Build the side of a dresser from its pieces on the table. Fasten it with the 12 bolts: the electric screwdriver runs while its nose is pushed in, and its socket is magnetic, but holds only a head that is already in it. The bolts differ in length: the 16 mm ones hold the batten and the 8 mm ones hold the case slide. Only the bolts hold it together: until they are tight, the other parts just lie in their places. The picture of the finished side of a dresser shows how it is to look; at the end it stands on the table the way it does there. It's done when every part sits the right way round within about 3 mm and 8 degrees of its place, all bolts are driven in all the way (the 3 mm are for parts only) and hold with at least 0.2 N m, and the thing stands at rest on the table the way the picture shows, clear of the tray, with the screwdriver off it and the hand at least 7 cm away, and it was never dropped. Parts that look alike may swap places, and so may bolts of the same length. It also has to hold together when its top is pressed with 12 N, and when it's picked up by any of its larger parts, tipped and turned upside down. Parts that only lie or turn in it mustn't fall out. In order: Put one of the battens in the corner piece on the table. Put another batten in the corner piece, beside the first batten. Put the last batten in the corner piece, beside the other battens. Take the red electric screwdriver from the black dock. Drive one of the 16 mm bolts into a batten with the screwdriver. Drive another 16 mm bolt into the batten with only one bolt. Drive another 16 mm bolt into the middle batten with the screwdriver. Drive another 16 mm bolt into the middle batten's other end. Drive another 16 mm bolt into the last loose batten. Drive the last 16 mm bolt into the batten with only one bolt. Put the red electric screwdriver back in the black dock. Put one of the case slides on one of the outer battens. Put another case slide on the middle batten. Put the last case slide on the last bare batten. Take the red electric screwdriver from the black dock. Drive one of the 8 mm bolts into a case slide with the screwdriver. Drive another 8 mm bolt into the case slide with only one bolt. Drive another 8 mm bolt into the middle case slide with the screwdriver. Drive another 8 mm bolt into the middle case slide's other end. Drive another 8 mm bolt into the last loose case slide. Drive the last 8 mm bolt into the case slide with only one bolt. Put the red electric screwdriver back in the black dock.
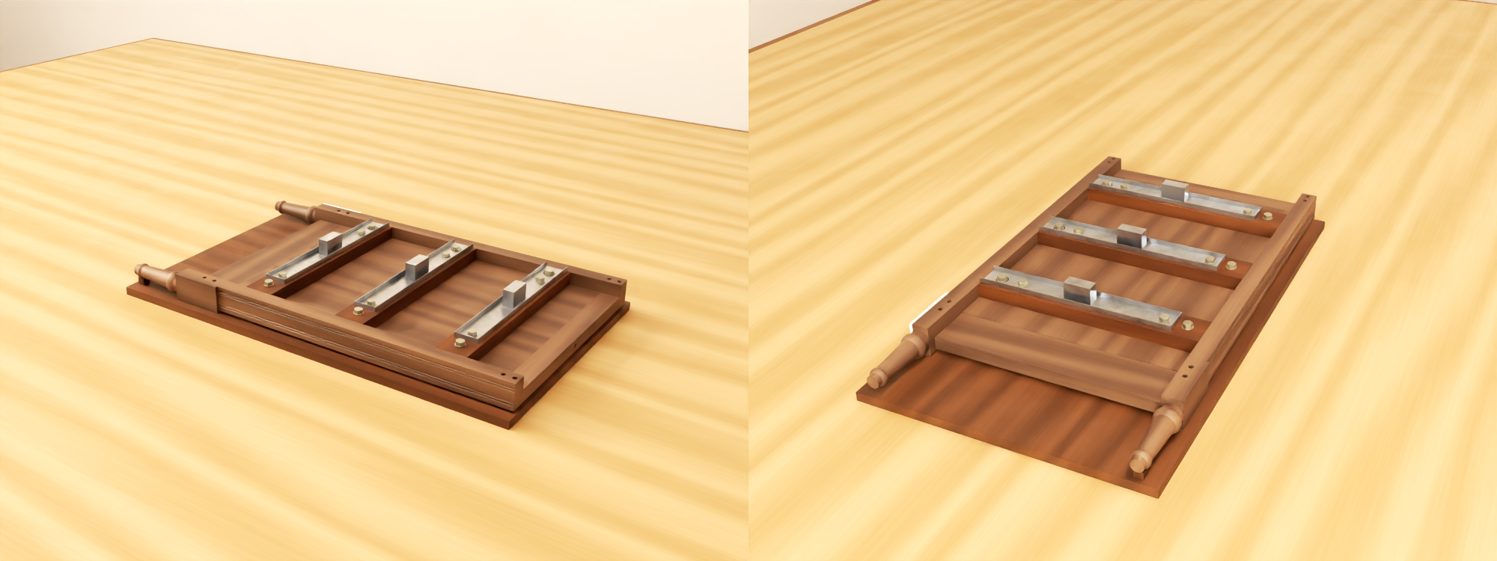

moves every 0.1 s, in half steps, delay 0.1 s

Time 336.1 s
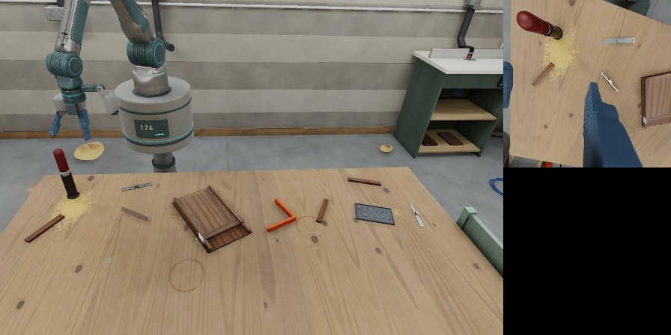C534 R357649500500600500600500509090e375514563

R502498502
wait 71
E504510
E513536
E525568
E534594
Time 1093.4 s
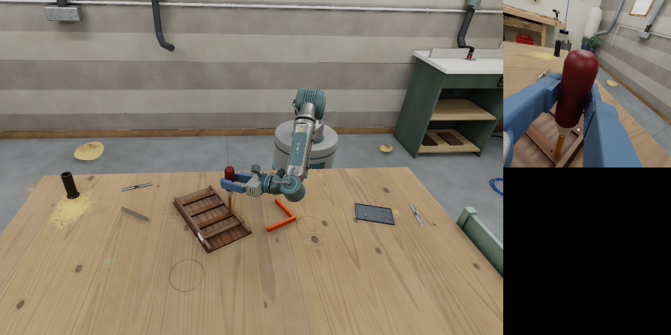C534 R480680493412518545546500589032e558627547

R485502510494500488500
R486502512494500488500
R484504513493500486500
R480506515492500484500
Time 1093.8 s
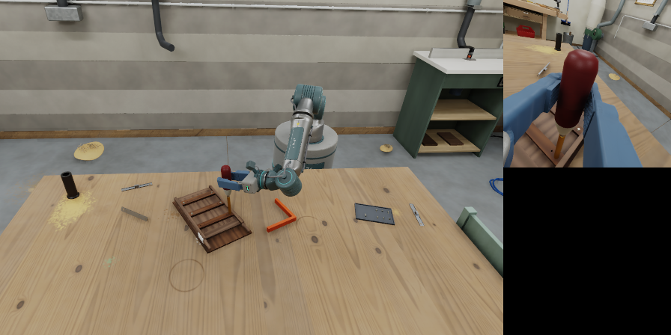C534 R476680494414527544546500589032e555623550

R479506515491500482500
R480506515492500484500
R481506512492500484500
R483506511492500484500
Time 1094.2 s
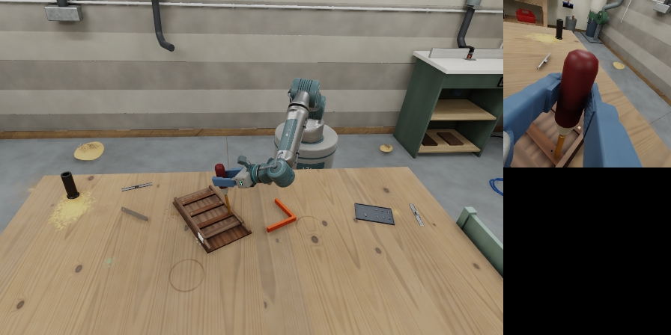C534 R472682497419540542546500589032e552618553

R486504512493500486500
R489504510494500488500
R493500508495500491500
R495498507496500493500
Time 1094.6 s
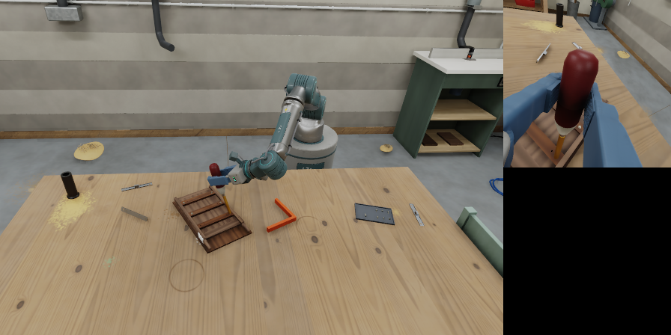C534 R469683499422549540546500589032e550616555

R497490506496500493500
R497482506496500493500
R498480505
hold
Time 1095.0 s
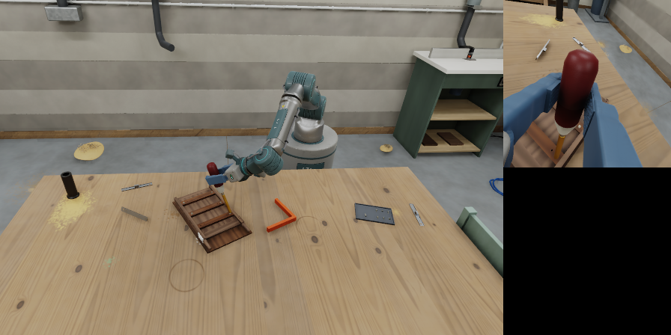C534 R467683499425554539546500589032e549614557

hold
hold
hold
hold
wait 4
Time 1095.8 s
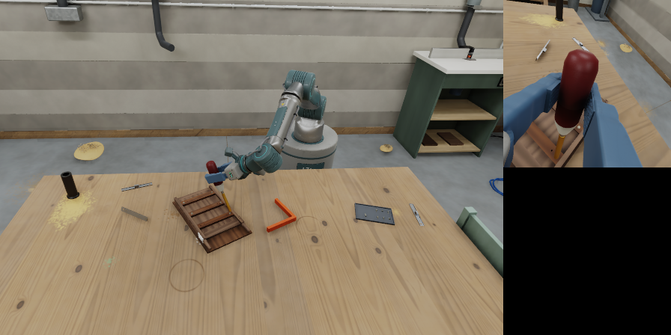C534 R467682500425554539546500589032e549614557

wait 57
R502490504497500499500
R500480504496500497500
R506472503496498497500
R521470501498496501500
R544472498500492504500
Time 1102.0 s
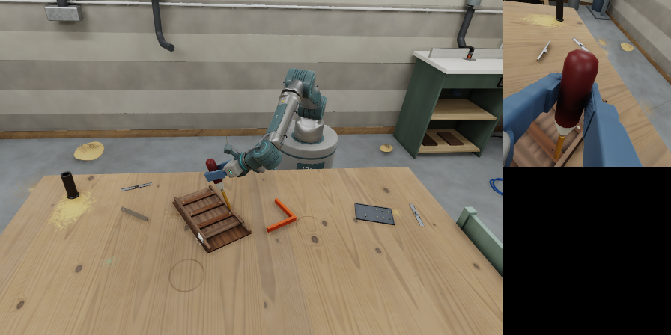C534 R467678500426556537545501589032e550611560

R566474494501490506500
R583476493503486507500
R597478491504486509500
R604480494504486509500
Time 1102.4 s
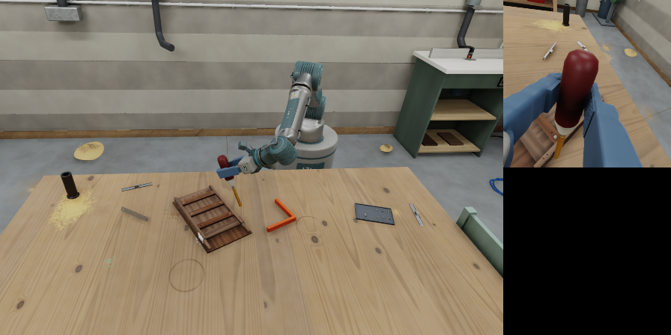C534 R479675498421552532539501592032e557605562

R607482493503486507500
R607482496503486508500
R611482494502486508500
R612486492502488508500
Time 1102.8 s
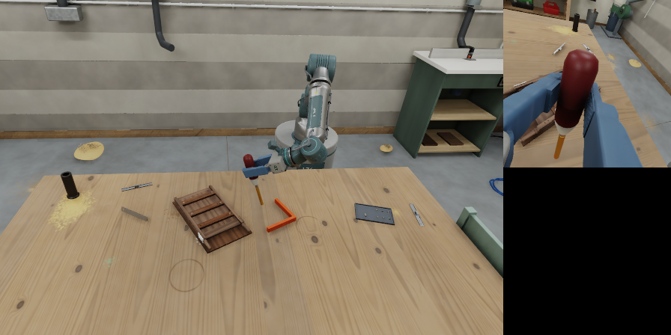C534 R501671497414546525528501596032e569599565

R611486496502488508500
R609490501502488508500
R611490503501488506500
R612494501501488506500
